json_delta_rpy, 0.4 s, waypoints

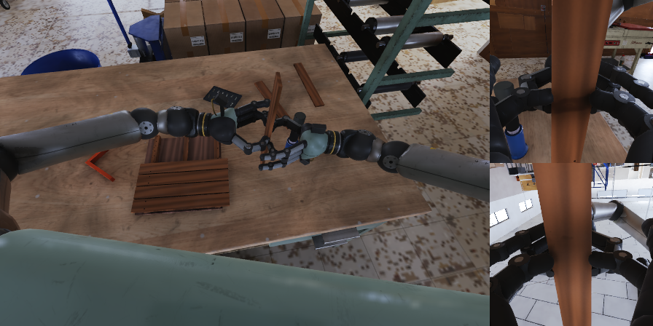R 471 0 250, -3 100 1, -100 -3 0, 33, tips 0 -26 129, 23 77 145, 0 24 129, -23 78 145. L 473 -4 270, 1 -100 -1, -100 -1 1, 33, tips 0 27 130, 23 -78 145, 0 -24 129, -23 -87 141. Base. Camera 122 9 692, 51 7 -86, 14 -99 0

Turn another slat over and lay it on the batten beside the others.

{"right": {"position": {"x": 0.8, "y": -0.3, "z": -0.1}, "rotation": {"roll": 0.0, "pitch": -0.1, "yaw": 0.0}, "grip": 0.28, "thumb": {"thumb_x": 0.0, "thumb_y": -1.1, "thumb_z": 0.0}, "index": {"index_x": 0.0, "index_y": -0.2, "index_z": 0.1}, "middle": {"middle_x": 0.0, "middle_y": 0.5, "middle_z": 0.5}, "ring": {"ring_x": 0.0, "ring_y": -0.2, "ring_z": 0.1}}, "left": {"position": {"x": -0.6, "y": -0.4, "z": 0.0}, "rotation": {"roll": 0.0, "pitch": 0.0, "yaw": 0.2}, "grip": 0.14, "thumb": {"thumb_x": 0.0, "thumb_y": -16.2, "thumb_z": -8.6}, "index": {"index_x": 0.0, "index_y": -0.2, "index_z": -0.1}, "middle": {"middle_x": 0.0, "middle_y": 22.8, "middle_z": -12.3}, "ring": {"ring_x": 0.0, "ring_y": 4.7, "ring_z": 2.6}}, "base": {"forward": 0.1, "left": -0.3, "turn_left": 0.0}}
